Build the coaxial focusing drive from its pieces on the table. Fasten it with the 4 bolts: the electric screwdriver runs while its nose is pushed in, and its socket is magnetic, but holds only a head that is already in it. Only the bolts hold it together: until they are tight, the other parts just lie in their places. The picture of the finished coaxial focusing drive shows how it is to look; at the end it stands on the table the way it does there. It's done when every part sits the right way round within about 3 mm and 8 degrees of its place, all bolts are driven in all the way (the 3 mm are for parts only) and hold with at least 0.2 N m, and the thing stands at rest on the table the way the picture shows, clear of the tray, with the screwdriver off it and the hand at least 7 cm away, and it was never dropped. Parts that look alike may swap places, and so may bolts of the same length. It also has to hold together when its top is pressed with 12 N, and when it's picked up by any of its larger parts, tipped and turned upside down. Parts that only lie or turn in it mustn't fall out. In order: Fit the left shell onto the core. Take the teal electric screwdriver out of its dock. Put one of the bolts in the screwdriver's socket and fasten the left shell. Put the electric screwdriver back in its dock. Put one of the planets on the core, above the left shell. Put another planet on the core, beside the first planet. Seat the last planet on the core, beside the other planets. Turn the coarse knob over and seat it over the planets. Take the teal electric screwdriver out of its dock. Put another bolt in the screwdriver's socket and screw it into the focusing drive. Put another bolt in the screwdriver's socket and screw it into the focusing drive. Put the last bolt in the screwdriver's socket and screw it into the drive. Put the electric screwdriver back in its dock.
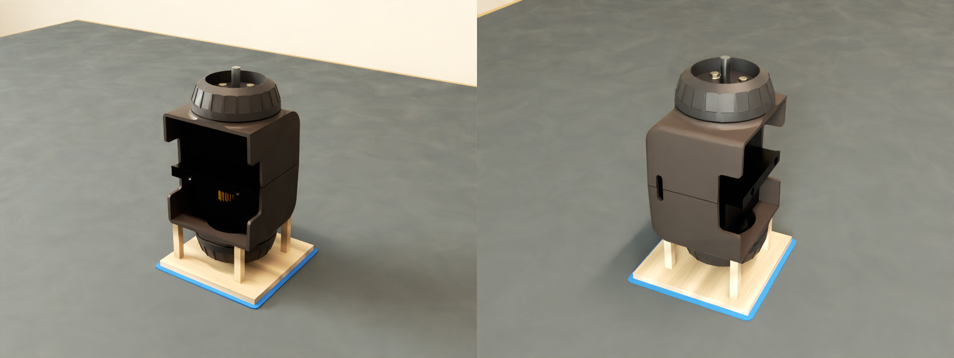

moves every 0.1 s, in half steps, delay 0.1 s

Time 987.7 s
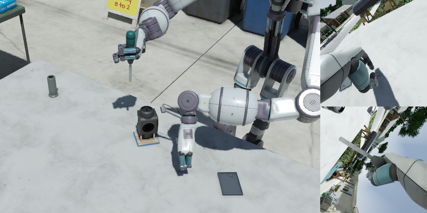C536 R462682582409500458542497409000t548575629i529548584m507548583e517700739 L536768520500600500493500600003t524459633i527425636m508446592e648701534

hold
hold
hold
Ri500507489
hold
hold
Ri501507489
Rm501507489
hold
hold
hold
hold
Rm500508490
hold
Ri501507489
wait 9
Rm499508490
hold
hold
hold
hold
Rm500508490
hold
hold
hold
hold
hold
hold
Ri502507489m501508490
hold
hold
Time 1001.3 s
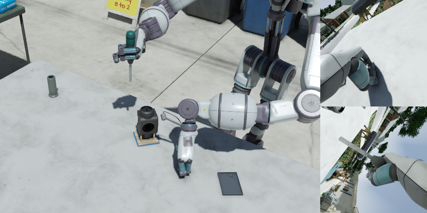C536 R462682582409500458542497409000t548575629i529548584m508548583e517700739 L536777520500600500494500600000t525451632i528433634m509446583e648703536

Ri501507489
L500498500
Rm500508490 L500496500
L500490500
Rm499508490 L500484500t500498500i500502500
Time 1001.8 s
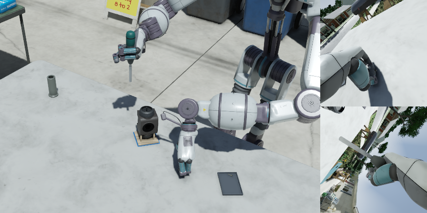C536 R462682582409500458542497409000t548575629i530548584m508548583e517700739 L536777520500600500494500600000t525451632i528433634m509446584e648703536

L500478500m500499499
R500500500500500500500 L500506500t500497499i501503499m500499498
Ri501507489 Lt500496498i501504498m500499497
Lm500499497
hold
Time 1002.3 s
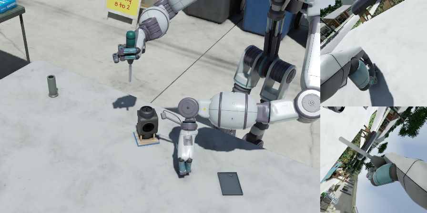C536 R462682582409499458542497409000t548575629i530548584m507548583e518700739 L537776520501600500494500600000t525450632i528434634m509445582e648703536

Lt500497499i500503499
R503500501 Lm500500499
hold
Lt501496498i501504498
hold
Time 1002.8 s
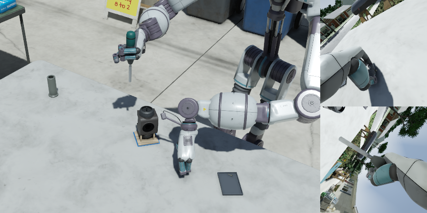C536 R462682582409499458542497409000t548575629i530548584m507548583e518700739 L536776520500600500494500600000t524450632i528434635m509444579e648703536

hold
hold
Rm500507489
hold
hold
hold
hold
Ri500507489
hold
hold
Ri501507489m501508490
hold
hold
hold
Rm500508490
hold
hold
hold
hold
Ri501507489
hold
hold
Rm500508490
hold
hold
hold
hold
hold
Rm499508490
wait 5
Rm500507489
hold
hold
hold
Ri502507489m500508490
hold
L501498502t500496499
Ri501507489m500508490 L503490501t500499499i500500499m500501503
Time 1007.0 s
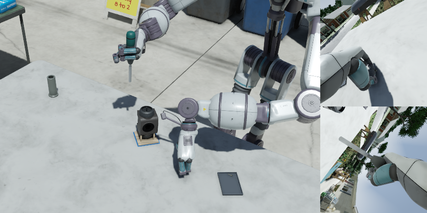C536 R462682582409499458542497409000t548575629i530548584m507547583e518700739 L536776520500600500494500600000t525450632i528434634m509444579e648703536

L504482500t500505500i499495500m500500507
L504478500t500509501i499491501m500502510
L505478502m500501510
L507478501i499496501m500500507
L506480499
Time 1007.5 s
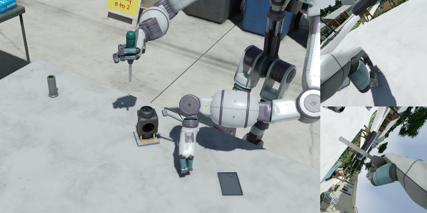C536 R462682582409499458542497409000t548575629i530548584m508548583e518700739 L537772520500600500494500600002t524458633i527425635m509446591e650702535

L504486500m500500501
hold
hold
L500500500
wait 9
Ri500507489
hold
hold
Ri501507489
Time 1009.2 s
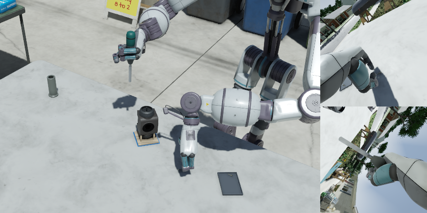C536 R462682582409499458542497409000t548575629i529548584m508548583e518700739 L538769520500600500494500600003t524459633i526425636m509446593e651702534

hold
Rm501508490
hold
hold
hold
hold
hold
Rm500507489
Ri501507489
hold
hold
hold
Rm500508490
hold
hold
hold
hold
hold
Rm499508490
hold
hold
hold
hold
Rm500508490
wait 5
Rm500508489
hold
Ri502507489
hold
Rm501508490
Ri501507489
hold
hold
hold
Rm500507489
hold
hold
Rm499508490
L496508502500494500500
L489522501500484500500e474508514
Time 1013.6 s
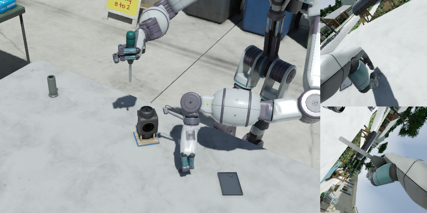C536 R462682582409499458542497409000t548575629i530548584m508547583e518700739 L538769520500600500494500600003t524459633i526425636m509446593e651702534

L486530502500482500500
Ri501507489 L490528502
L496522502
L500514500
L501508497
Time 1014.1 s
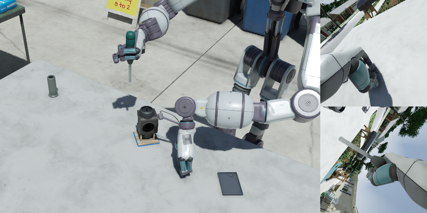C536 R462682582409499458542497409000t548575629i529548584m507547583e518700739 L536775521501600500485500599003t524459633i526425636m509446593e646704538

Rm500508490
L502504499
L500502500
hold
hold
hold
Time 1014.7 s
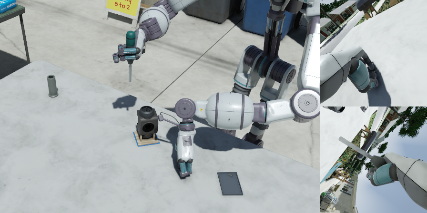C536 R462682582409499458542497409000t548575629i529548584m507548583e518700739 L536777520500600500485500599003t524459633i527425635m509446593e646705538

Li500499500
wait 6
Rm501508490
Ri500507489 L500502500
hold
hold
Ri501507489
Rm500508489
hold
hold
Li499499501
hold
hold
Rm500508490
hold
hold
hold
hold
Rm499508489 L500504500t500498500i500501501
Li500501500
Lt500497499i500503499m500500498
Lt500495498i501505498m500501496
hold
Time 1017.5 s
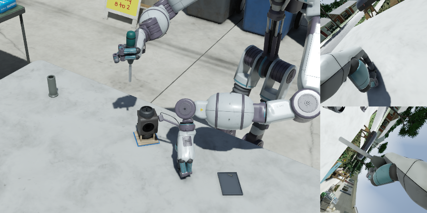C536 R462682582409499458542497409000t548575629i529548584m507548583e518700739 L536777520500600500485500599001t524457633i527426635m509446592e646705538

Lm500500496
Rm500508490 Lt500498499i500502500m500500496
L502500499t500499500m500500496
Lt500502502i500499502m500499506
Lt500501502m500499507
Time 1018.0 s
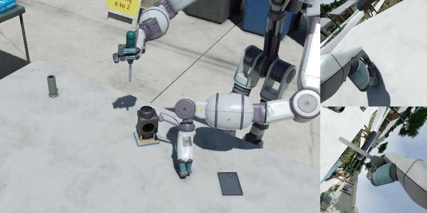C536 R462682582409499458542497409000t548575629i529548584m507548583e518700739 L536777520500600500485500599000t524452631i528431633m509446585e646705538

Ri502507489m501508489 Lt500502501m500500503
Lt500501501i499498502m500500502
Lt500499501i500500502
Ri501507489 Lt500496501i500503502
L502504499
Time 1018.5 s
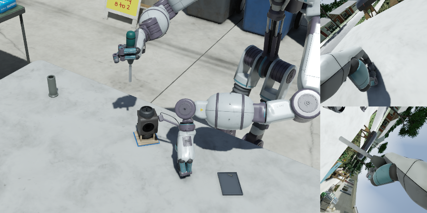C536 R462682582409499458542497409000t548575629i530548584m508547583e518700739 L536777520500600500485500599000t524454633i528431634m509446592e646705538

Lt500499499i499500500
Rm500508490 Lt500497498i500502499m500500499
Lt500496498i500503499m500500496
Rm499508490 Li501504499
Lm500500496
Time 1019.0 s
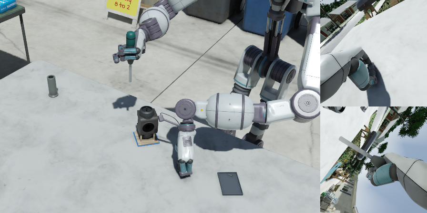C536 R462682582409499458542497409000t548575629i530548584m508547583e518700739 L536777520500600500485500599000t524450633i528433635m509446591e646705538

L501504502m500500496
Ri501507489 L499500503m500500496
L499496503m500500496
L499488503t500498499i500503499m500500496
L500482500m500499497
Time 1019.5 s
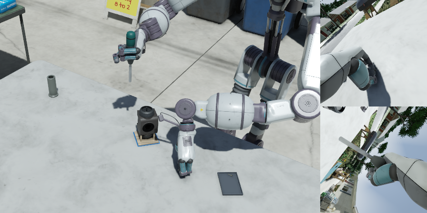C536 R462682582409499458542497409000t548575629i530548584m507548583e518700739 L536777520500600500485500599000t524449633i528433635m509446585e646705538

L500478500t501498499m500499499
L501480502t501497499i501503498
L501478502
L500480500i501504498e499490489
L499486498t501496498m500500499
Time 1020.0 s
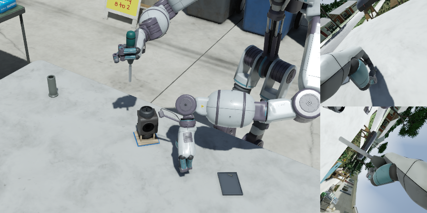C536 R462682582409499458542497409000t548575629i529548584m507548583e518700739 L536772520500600500485500599000t524449633i528434635m509445582e646704537

Rm500507489 Lm500500498
hold
hold
Li500505497m500500499
hold
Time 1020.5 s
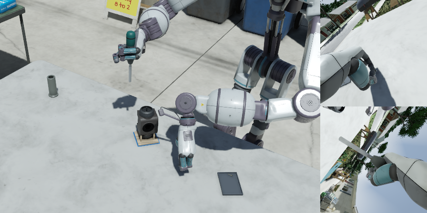C536 R462682582409499458542497409000t548575629i529548584m507547583e518700739 L536770520500600500485500599000t524449633i528434635m509445580e646702536

hold
Lm500499499
Ri500507489m500508490
hold
hold
hold
Ri501507489
hold
Rm501508490
hold
hold
hold
Ri501507489 Li501505497
Rm500508490
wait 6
Rm500508490
hold
hold
hold
Rm499508489
hold
hold
hold
R507502488 L500492500
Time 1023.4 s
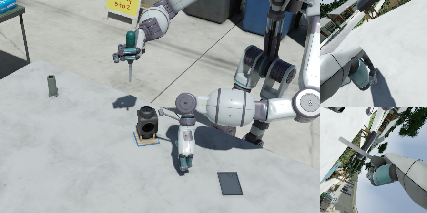C536 R462682582409499458542497409000t548575629i529548584m507548583e518700739 L536770520500600500485500599000t524449633i528434635m509444579e646703536

R520508467501498497500 L500480500
R536514441m500508490 L503464496500502500500
R546520423501498497500i502507489 L512456488501508502500
R552522412501496497500 L519446475499514503500
R548518409501496497500 L525438464500518504500e551462458
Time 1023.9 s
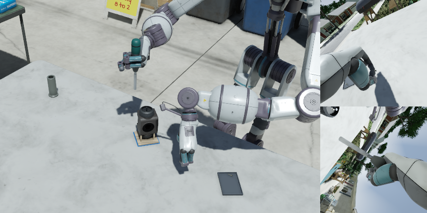C536 R469686570410499456544497410000t548575629i530548584m507548583e519705729 L537763519500600500488500599000t524449633i528434635m509444579e648701534

R547516412501496497500 L527426459503522505500
R551518415503496496500i501507489 L528420456503526505500
R553518416503496496500m500508489 L528418456501526506500
R552518414501496497500 L528418460501524506500e564446461
R550518413500496496500 L527428463503522505500
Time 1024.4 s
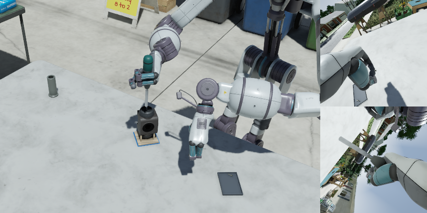C536 R481690547411500454546497411000t548575629i530548584m507548583e523713708 L543744509495600500509500600000t524449633i528434635m509444579e662690523

R550518413500494496500 L522438468502520504500
R544520424 L516458473503518505500
R537518443 L509470481503516507500t501496499
R524510467501498497500 L503482488506518513500
L500490496509522520500
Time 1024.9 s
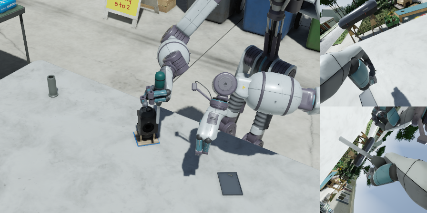C536 R492695528413501451549496413000t548575629i530548584m508547583e531718689 L547732502491600503525499597000t524449633i528434635m509444579e675680517

R502498499 L497496499512524525500t501499499i501503498m500501501
L496500500513526527500m500501503
L492504502514528526500
Rm501508490 L489504501514528526500m500501503e547484498
Ri501507489 L488504499515526528500
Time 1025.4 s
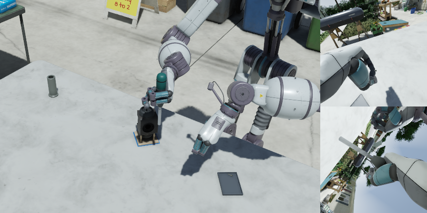C536 R493695528413501451549496413000t548575629i530548584m508547583e532718687 L545731502474595517547497588000t525450633i528434635m509445582e687677517

R498500501502500499500 L489504501518524529500m500500502
L491502500520520528500
L495504498524518528500
R503500501m500508490 L494506496526516528500
Ri500507489 L494504496528516527500
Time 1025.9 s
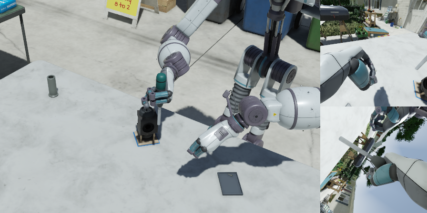C536 R493696528413501451549497413000t548575629i530548584m508548583e531718687 L542731503458582539564496577000t525450633i528434635m509445584e695675517

L492504497528514527500
L492506497528514527500e499530516
Rm500507489 L493510499528514527500
L492510502525514526500
Ri501507489 L489508505524512524500
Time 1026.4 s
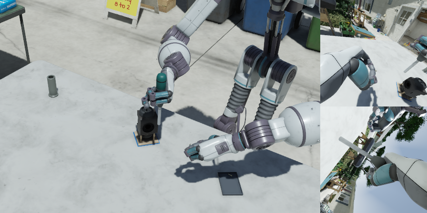C536 R493696528413501451549497413000t548575629i529548584m508547583e531718688 L540732504449560562574494567000t525450633i528435635m509445584e696679519

Rm500508490 L482510513523510520500
L473514522525508519500
L465520529526506519500
L458526537531506519500
L453528542532506521500
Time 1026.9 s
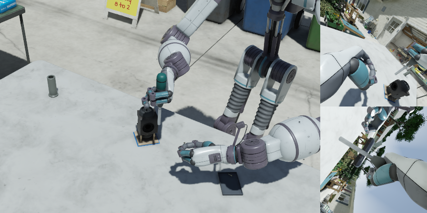C536 R493696528413501451549497413000t548575629i529548584m508548583e531718688 L533734509446536576580495559000t525450633i528435635m509445584e687696529

L451530547533508520500
L449532548533508520500
L449528548534506522500e419556558
L451530551534506522500
L456522552528506518500
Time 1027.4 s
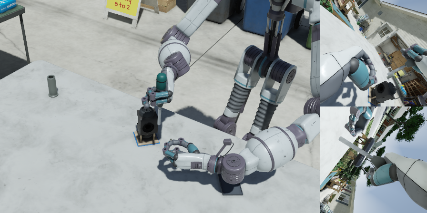C536 R493696528413501451549497413000t548575629i529548584m508548583e531718687 L521740521448503585585493552000t525450633i528435635m509445584e669713543

L459512550522504514500
Ri501507489 L465498547513502509500
L469492547
Rm499508490 L477486540
L482486533e504502503
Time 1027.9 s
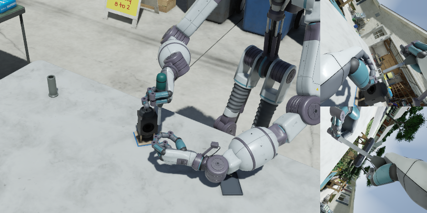C536 R493695528413501451549497413000t548575629i529548584m508548583e531718687 L512740533451486586587494549000t525450633i528435635m509445584e656721554

L490492520
L493496510
hold
Rm500508489
hold
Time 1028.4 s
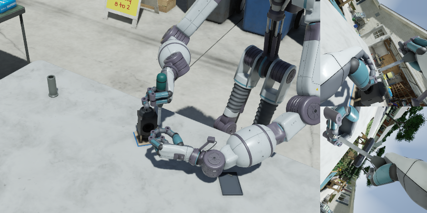C536 R493696528413501451549497413000t548575629i529548584m507548583e531718688 L510739537451486586587494549000t525450633i528435635m509445584e656721555

hold
hold
Rm500508489
Ri502507489
hold
Rm501508490
hold
hold
Ri501507489
hold
Rm500508489
hold
hold
Rm499508490
hold
Ri500507489
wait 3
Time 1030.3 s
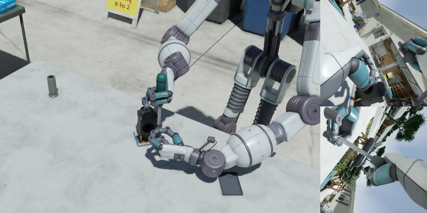C536 R493696528413501451549497413000t548575629i529548584m507548583e531718688 L510739537451486586587494549000t525450633i528435635m509445584e656721555

hold
Ri501507489
hold
Rm501507489
hold
hold
hold
Ri501507489
hold
Rm500508490
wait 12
Rm499508490
hold
hold
hold
L503498501502500499500
Ri502507489m500508490 L504496503
L504494505504500500500
L503492505
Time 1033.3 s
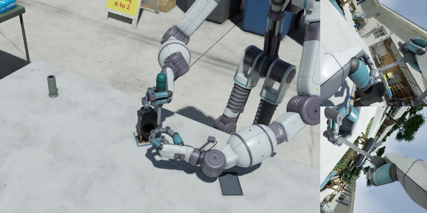C536 R493696528413501451549497413000t548575629i529548584m507548583e531718688 L510739537451486586587493549000t525450633i528435635m509445584e657721555

L500494504
hold
Ri501507489
Rm500508490
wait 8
Ri501507489
Rm501507489
hold
hold
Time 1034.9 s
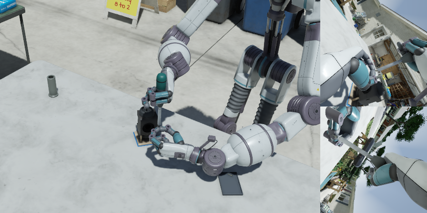C536 R493696528413501451549497413000t548575629i530548584m508547583e531718688 L510737538451484586587492549000t525450633i528435635m509445584e658721555

hold
Rm500508490
Ri500507489
hold
hold
hold
hold
hold
Ri501507489m500508490
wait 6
Rm499507489
hold
hold
hold
Rm500508490
hold
hold
hold
hold
Ri502507489
L502500499504500500500
Rm501508490 L505500496507500501500
L503500496507500501500
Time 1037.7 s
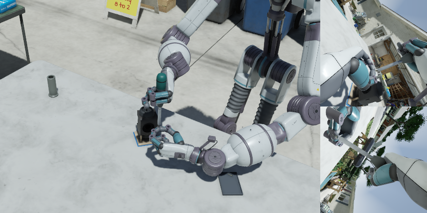C536 R493696528413501451549497413000t548575629i530548584m507547583e531718688 L510737538451483585587491549000t525450633i528435635m509445584e658721555

hold
hold
Ri501507489
Rm500508490
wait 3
Ri500507489m499508489
hold
hold
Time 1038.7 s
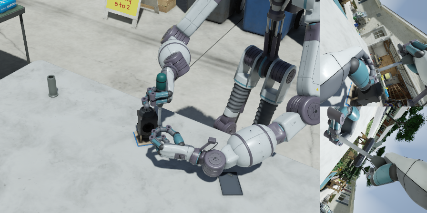C536 R493696528413501451549497413000t548575629i529548584m508548583e531718688 L510737537451481585587491548000t525450633i528435635m509445584e657722556

hold
hold
hold
Ri501507489
hold
Rm500508490
hold
Rm501508489
hold
hold
Ri501507489
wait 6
Rm500508489
hold
hold
hold
hold
Ri502507489
hold
Rm499508490
hold
hold
Ri501507489
hold
hold
hold
Rm500508489
hold
hold
hold
Ri501507489
hold
hold
Rm500508490
hold
hold
hold
hold
Ri500507489
L502500504
L503500505503500501500
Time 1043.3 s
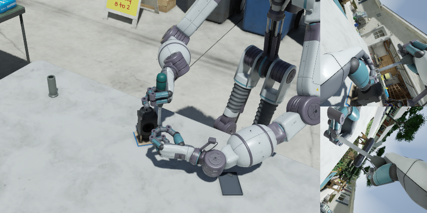C536 R493696528413501451549497413000t548575629i529548584m507548583e531718688 L510737537451481585587491548000t525450633i528435635m509445584e657722556

Rm501508489
hold
Ri501507489
hold
hold
hold
hold
Rm500508489
hold
hold
hold
hold
Ri501507489
hold
hold
hold
Rm500508489
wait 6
Rm499508490
hold
Ri502507489
hold
hold
Rm500508489
hold
hold
Ri501507489
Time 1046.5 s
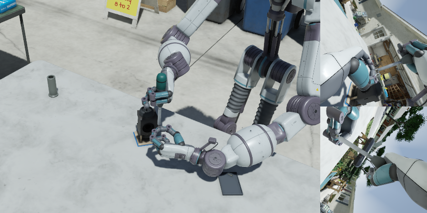C536 R493696528413501451549497413000t548575629i530548584m508547583e531718688 L511737538451480585587491548000t525450633i528435635m509445584e658722556

hold
hold
hold
Rm500508490
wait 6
Ri501507489
hold
Rm501508489
hold
hold
hold
Ri500507490
Rm500508489
hold
hold
Ri501507489
hold
hold
Rm500508489 L500496500
L501494502
L501492502
L501494502
L500496500
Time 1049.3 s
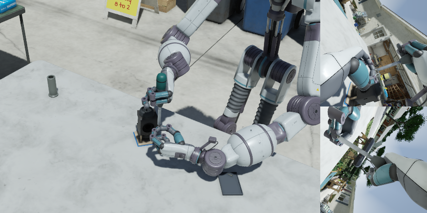C536 R493696528413501451549497413000t548575629i529548584m508548583e531718688 L511736538451480585587491548000t525450633i528435635m509445584e658722556

L499498498
L499496498
L500494500
L500492500
L500492500
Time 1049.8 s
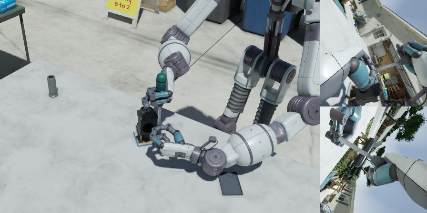C536 R493695528413501451549497413000t548575629i529548584m508548583e531718687 L511735538451480585587491548000t525450633i528435635m509445584e658722556

Ri501507489m499508489 L500492500
L500492500
L498490501
L498490501
Rm500508490 L498488501
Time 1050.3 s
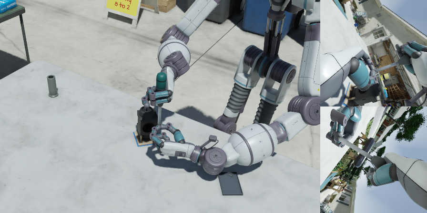C536 R493695528413502451549497413000t548575629i529548584m507548583e531718687 L511734538451479585587490548000t525450633i528434635m509445584e659722556

L500490500
L500490500t502497500i500504498
Rm501508490 Lt502496499m500500498
L500494500t503497500
Ri502507489 Lt503498499i501503498m500500499
